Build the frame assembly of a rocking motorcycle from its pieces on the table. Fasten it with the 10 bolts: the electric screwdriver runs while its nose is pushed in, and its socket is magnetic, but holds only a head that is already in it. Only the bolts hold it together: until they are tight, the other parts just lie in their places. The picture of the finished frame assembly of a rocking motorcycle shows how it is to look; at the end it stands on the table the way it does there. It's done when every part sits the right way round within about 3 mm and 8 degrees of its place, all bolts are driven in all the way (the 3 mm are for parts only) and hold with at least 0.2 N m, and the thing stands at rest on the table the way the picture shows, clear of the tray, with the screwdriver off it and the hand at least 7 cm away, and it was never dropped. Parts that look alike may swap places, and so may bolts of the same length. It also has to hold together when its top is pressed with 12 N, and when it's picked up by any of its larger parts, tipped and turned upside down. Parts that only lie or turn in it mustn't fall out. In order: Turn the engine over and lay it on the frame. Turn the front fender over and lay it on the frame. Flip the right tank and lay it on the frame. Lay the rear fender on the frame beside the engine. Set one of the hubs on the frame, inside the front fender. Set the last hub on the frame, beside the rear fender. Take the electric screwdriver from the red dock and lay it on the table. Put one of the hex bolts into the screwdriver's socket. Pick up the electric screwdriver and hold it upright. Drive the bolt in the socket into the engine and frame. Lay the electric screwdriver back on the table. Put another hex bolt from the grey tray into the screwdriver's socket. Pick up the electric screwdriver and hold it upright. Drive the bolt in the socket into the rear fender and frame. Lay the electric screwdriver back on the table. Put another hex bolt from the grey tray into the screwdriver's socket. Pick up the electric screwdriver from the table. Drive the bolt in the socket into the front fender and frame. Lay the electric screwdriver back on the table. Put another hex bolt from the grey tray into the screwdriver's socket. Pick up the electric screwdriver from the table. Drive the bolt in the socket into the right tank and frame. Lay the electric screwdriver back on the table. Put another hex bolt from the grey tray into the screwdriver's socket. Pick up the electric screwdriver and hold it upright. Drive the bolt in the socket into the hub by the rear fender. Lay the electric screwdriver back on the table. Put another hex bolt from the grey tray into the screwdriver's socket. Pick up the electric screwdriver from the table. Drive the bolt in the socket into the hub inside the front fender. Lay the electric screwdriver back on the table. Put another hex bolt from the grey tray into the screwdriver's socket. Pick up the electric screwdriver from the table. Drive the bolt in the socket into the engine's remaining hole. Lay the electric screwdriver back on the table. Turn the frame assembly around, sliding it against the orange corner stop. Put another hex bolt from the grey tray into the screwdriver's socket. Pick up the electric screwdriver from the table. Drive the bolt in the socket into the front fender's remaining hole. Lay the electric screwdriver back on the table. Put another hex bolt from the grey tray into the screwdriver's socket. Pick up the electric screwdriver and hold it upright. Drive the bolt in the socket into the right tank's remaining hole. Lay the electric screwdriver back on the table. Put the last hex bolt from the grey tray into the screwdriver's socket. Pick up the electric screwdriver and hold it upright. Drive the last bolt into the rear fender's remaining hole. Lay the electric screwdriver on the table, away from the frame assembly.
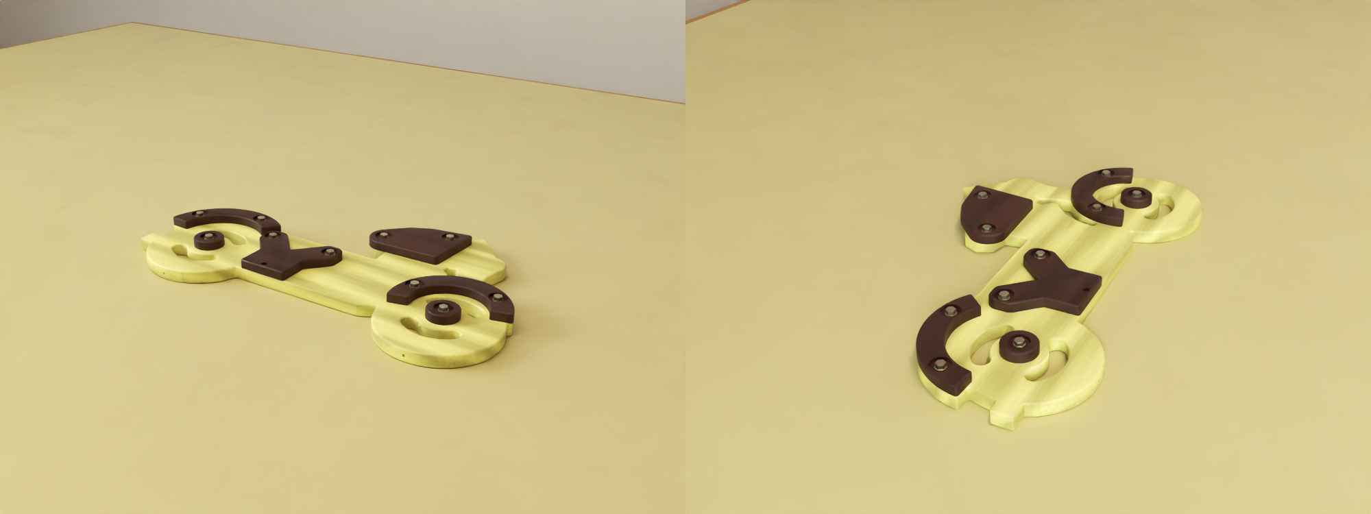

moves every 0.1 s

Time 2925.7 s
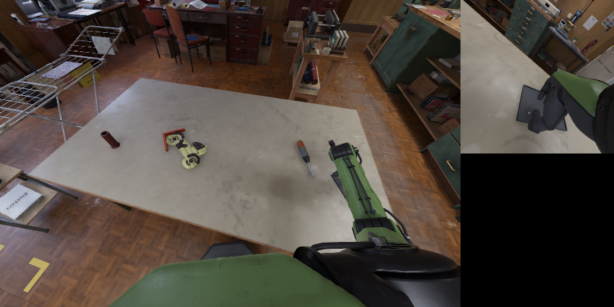C554 R636660337506600500599494489015t517525606i518565608m506544574r490540566e599610266 E495554

Rt500504500i500496500
Rt500506500
Rt500497499i501496499m500500499r500500499
Rt500500499i501494498m500500497r500500497
Rt501500499i501495498m500500497
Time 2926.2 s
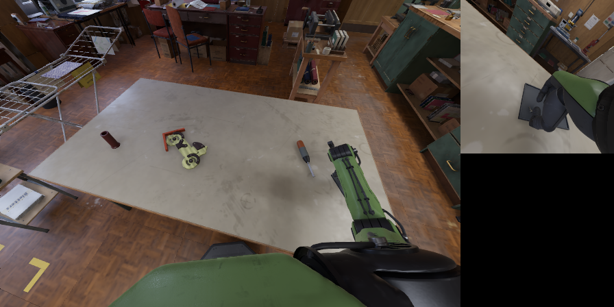C554 R635661337505600501599495489006t517530606i519558607m506543573r490540565e598610266 E495554

Rm500500497r500500497
Rt500502499m500500497r500500497
Rt500503500i499504502m500500502r500500503
Rm500499503
Rt500501501m500500504
